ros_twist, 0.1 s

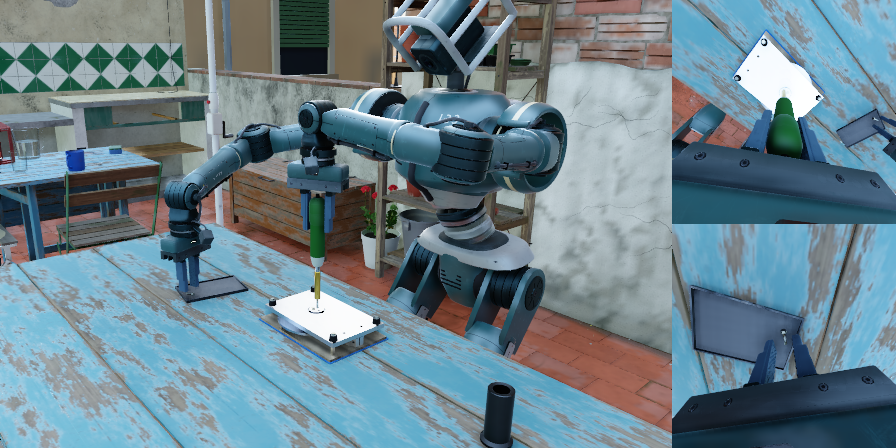R 546 -318 31, -1 0 -100, 95 32 -1, 24. L 413 -12 221, 2 1 -100, 49 -87 0, 34. Base. Camera 1112 856 567, -62 -72 -30, -76 65 1

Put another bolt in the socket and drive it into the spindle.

right_twist: {linear: {x: 0.000, y: 0.000, z: 0.000}, angular: {x: 0.00, y: 0.00, z: 0.00}}
right_gripper: {position: 0.024}
left_twist: {linear: {x: 0.000, y: 0.000, z: 0.000}, angular: {x: 0.00, y: 0.00, z: 0.00}}
left_gripper: {position: 0.000}
cmd_vel: {linear: {x: 0.000, y: 0.000}, angular: {z: 0.00}}
